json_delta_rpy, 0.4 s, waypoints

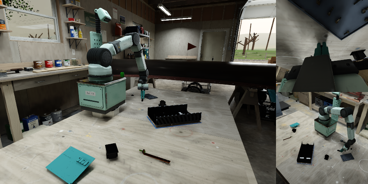R 117 393 18, 12 -36 -93, 95 30 0, 6. Camera 613 -800 418, -40 88 -26, 91 42 1

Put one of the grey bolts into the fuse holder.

{"arm": {"position": {"x": 2.0, "y": 0.2, "z": -0.2}, "grip": 0.00}}
